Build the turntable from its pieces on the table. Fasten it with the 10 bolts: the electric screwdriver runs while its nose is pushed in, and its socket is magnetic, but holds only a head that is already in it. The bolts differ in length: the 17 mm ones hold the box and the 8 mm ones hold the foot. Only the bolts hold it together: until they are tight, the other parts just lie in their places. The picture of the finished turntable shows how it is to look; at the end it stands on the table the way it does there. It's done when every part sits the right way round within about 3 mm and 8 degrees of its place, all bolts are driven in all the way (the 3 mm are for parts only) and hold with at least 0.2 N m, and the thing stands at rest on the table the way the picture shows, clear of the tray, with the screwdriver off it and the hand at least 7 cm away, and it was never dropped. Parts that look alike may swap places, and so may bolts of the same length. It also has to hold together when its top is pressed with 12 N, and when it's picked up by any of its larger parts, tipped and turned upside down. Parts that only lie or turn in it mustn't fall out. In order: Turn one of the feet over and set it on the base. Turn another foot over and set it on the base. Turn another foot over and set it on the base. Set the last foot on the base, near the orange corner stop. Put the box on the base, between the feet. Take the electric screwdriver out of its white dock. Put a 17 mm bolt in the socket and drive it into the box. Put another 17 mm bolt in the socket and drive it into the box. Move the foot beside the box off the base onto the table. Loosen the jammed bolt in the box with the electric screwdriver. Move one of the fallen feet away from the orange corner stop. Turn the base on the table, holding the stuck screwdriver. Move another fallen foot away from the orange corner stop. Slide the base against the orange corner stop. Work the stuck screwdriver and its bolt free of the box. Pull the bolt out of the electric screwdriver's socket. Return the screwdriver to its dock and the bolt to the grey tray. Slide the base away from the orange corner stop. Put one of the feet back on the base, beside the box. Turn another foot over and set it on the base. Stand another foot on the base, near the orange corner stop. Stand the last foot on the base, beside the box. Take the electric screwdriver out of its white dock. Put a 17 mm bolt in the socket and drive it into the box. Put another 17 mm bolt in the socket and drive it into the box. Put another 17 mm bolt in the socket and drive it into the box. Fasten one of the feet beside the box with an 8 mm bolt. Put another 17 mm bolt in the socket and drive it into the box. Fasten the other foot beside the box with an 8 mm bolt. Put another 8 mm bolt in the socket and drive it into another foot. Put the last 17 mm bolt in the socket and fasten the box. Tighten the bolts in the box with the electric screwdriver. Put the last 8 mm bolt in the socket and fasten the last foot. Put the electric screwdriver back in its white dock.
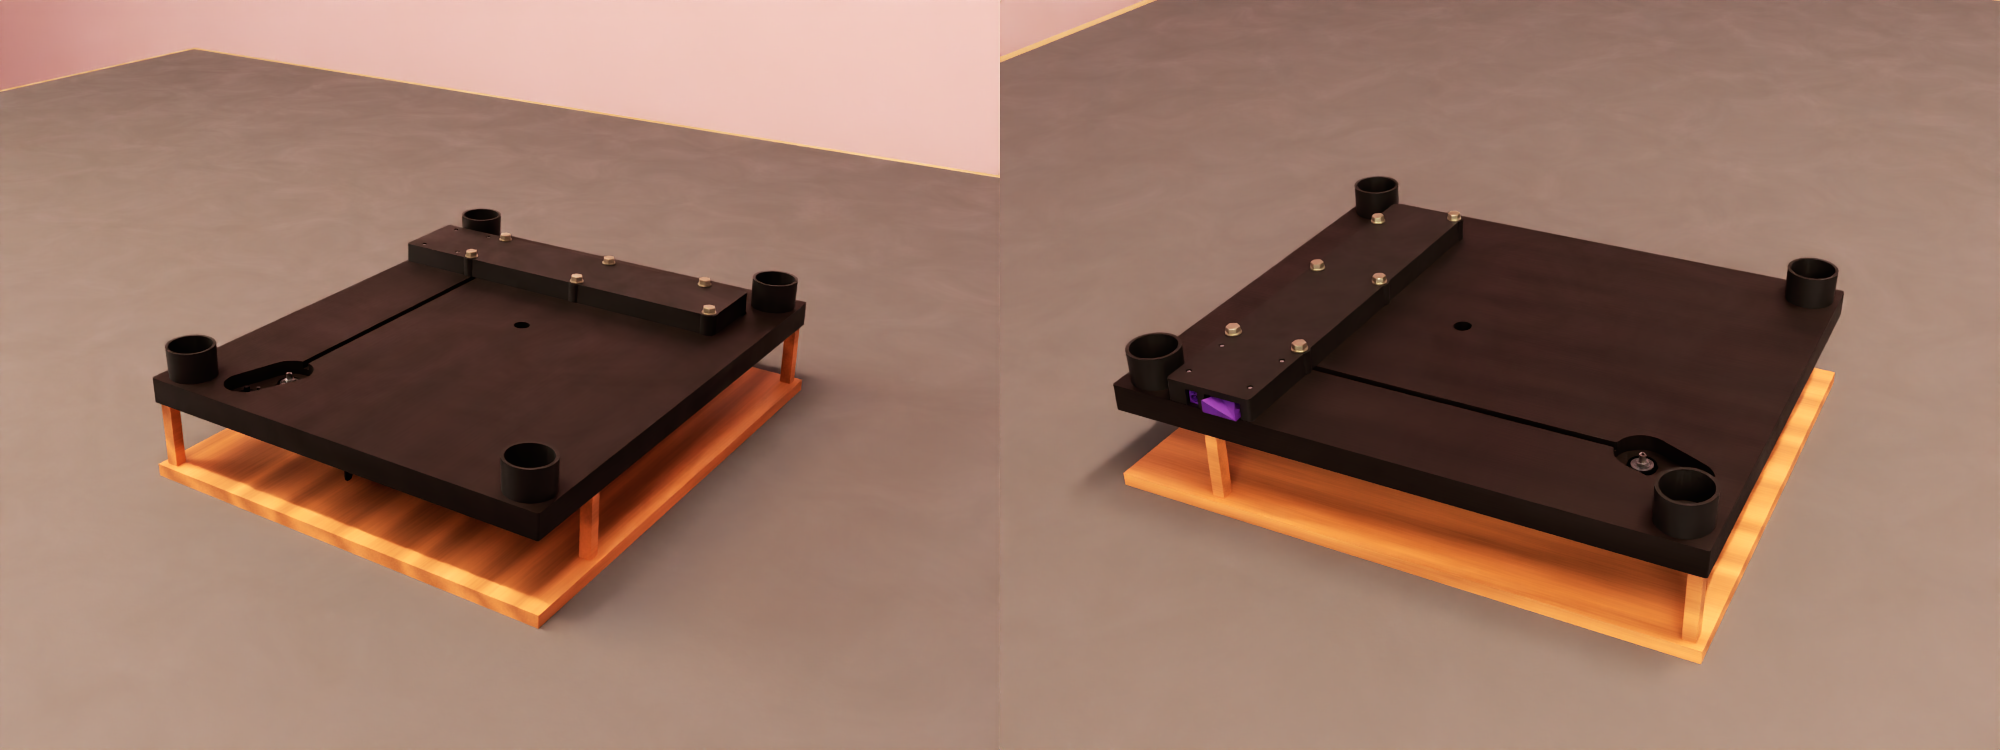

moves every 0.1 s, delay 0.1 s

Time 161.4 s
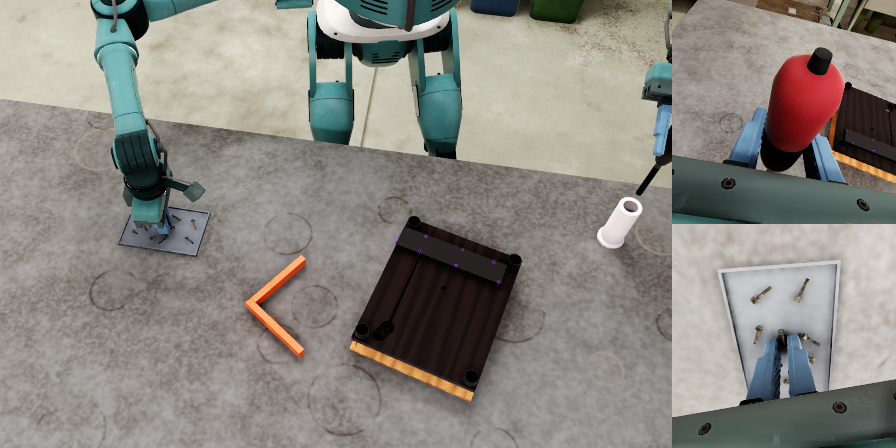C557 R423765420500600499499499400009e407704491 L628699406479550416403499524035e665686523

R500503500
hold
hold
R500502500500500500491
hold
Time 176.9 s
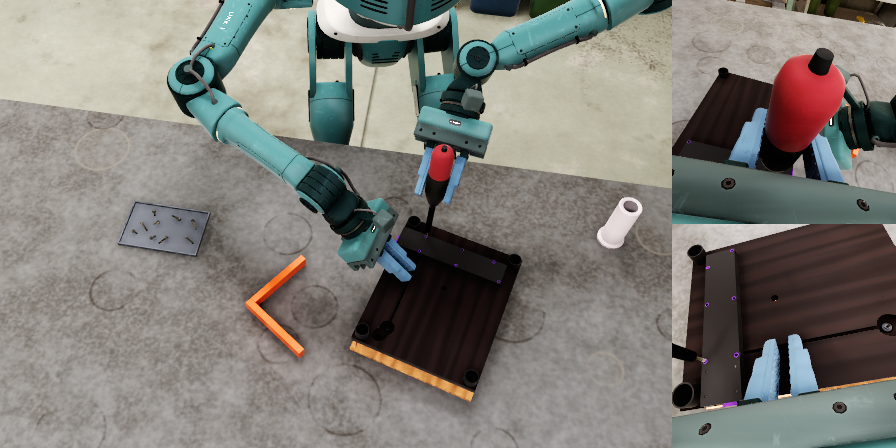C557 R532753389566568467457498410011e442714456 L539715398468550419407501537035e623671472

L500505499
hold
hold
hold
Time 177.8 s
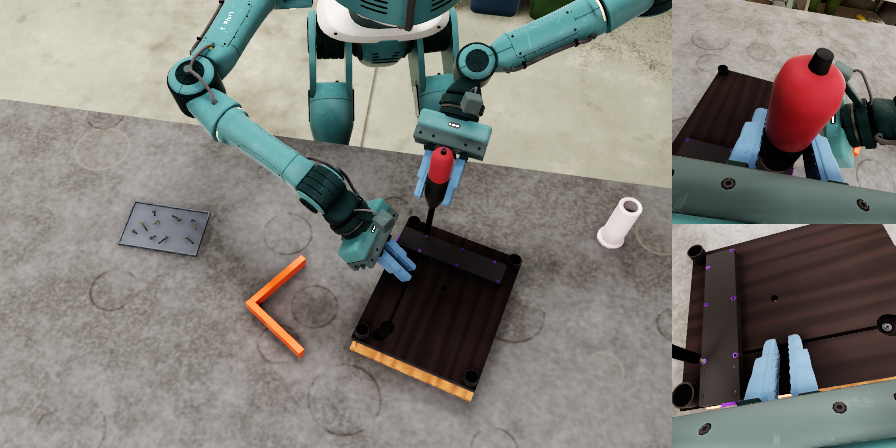C557 R532753389566568468457498410011e442714456 L539717398468550420407501537035e623672471

L501502500
L501503500
L500503500
hold
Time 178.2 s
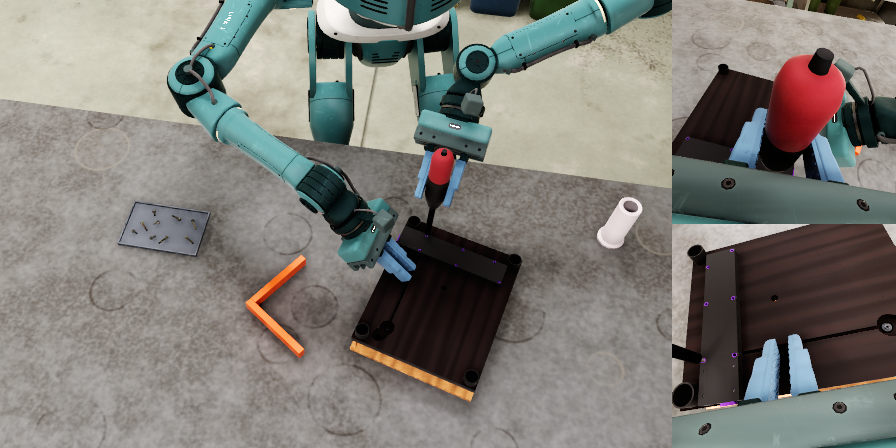C557 R532753389566568468457498410011e442714456 L539717398468550419407501537035e623673471

L500502500
hold
L499502499
hold
L500502498
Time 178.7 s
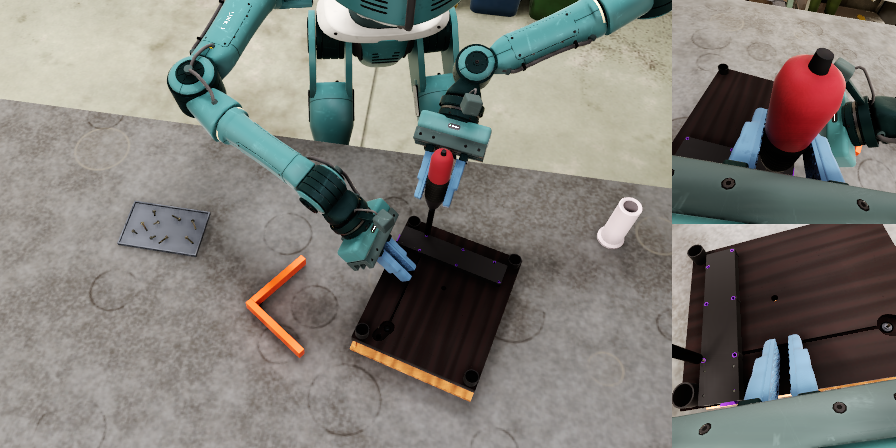C557 R532753389566568467457498410011e442714456 L539718398469550419407502537035e623673471

hold
L501503499
L500504500
L500506500
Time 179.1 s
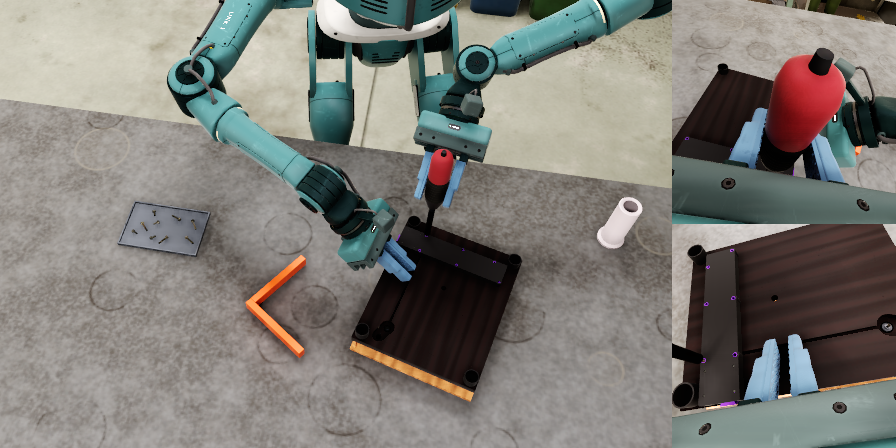C557 R532753389566568467457498410011e442714456 L539718398468550419407501537035e623673471

L500508500
L501509499
L501508499
hold
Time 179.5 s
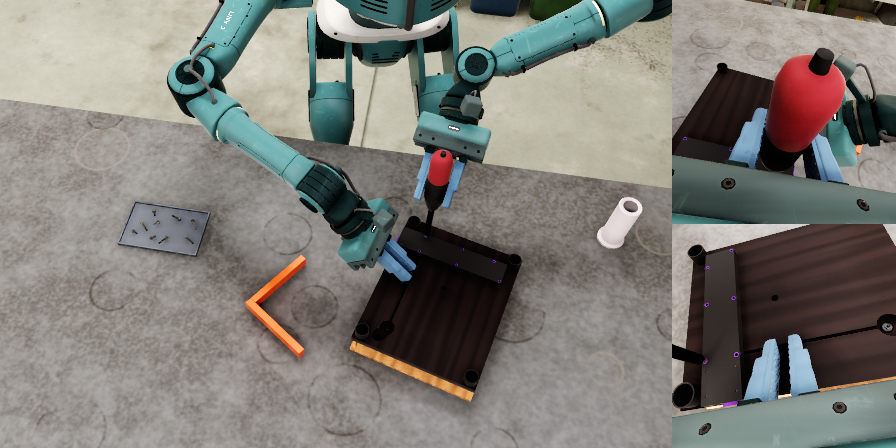C557 R532753389566568467457498410011e442714456 L539719398468549419407501537035e623674471

hold
hold
L501508499
hold
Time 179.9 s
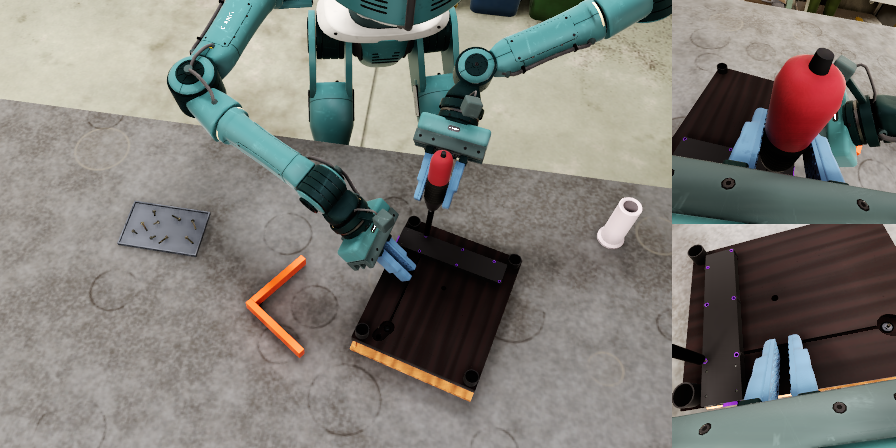C557 R532753389566568467457498410011e442714456 L539719398468549419407501537035e623674471

hold
hold
hold
hold
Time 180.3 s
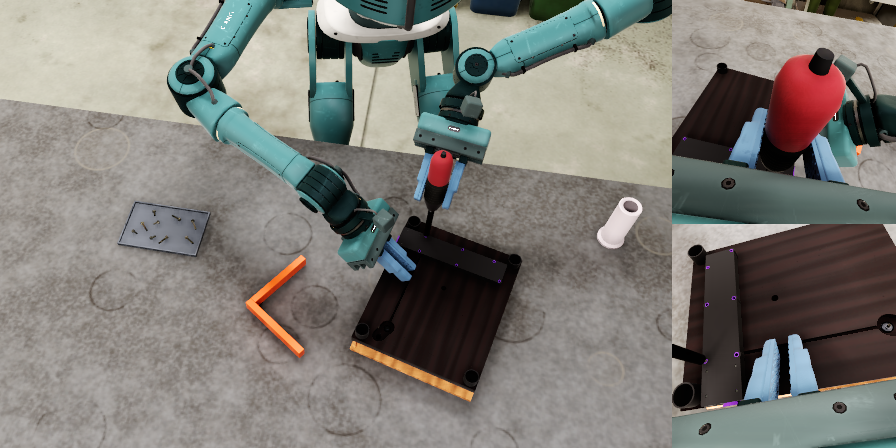C557 R532753389566568467457498410011e442714456 L539719398468549419407501537035e623674471

hold
L500508499
hold
hold
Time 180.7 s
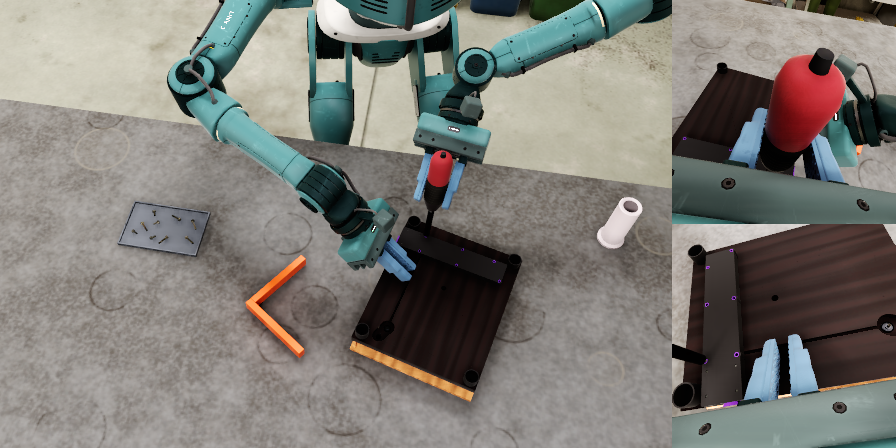C557 R532753389566568467457498410011e442714456 L539719398468549419407501537035e623674470

hold
L501507499
hold
hold
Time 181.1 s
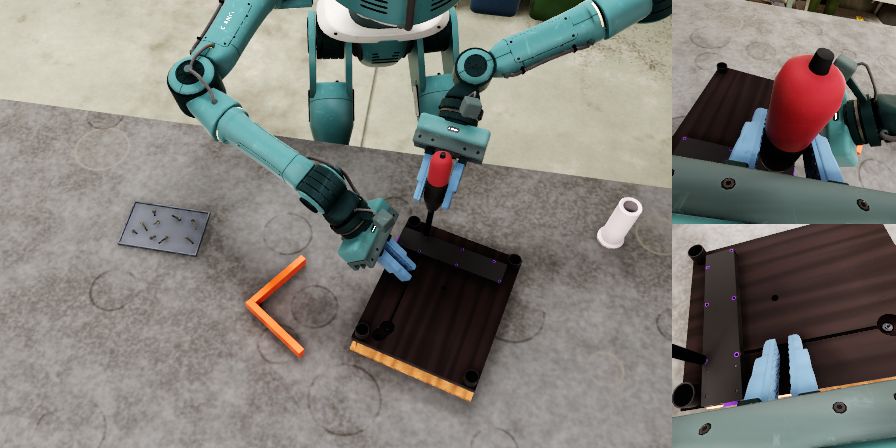C557 R532753389566568467457498410011e442714456 L539719398468549419407501537035e623674470

hold
hold
hold
hold
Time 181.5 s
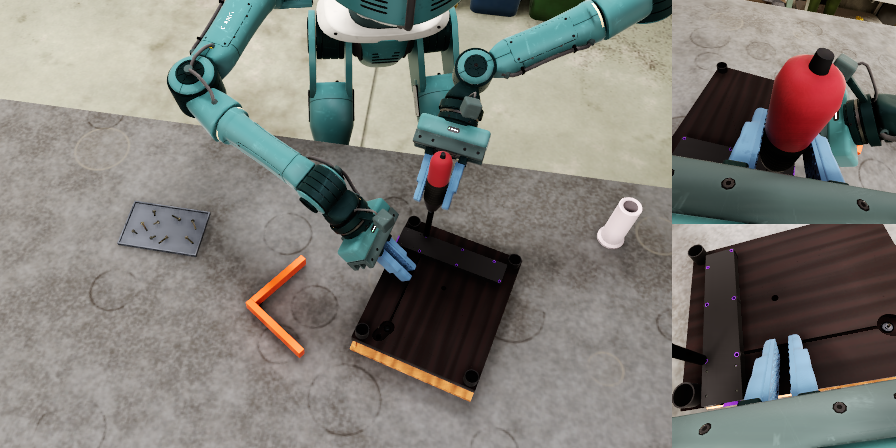C557 R532753389566568468457498410011e442714456 L539719398468549419407501537035e623675470

hold
hold
hold
hold
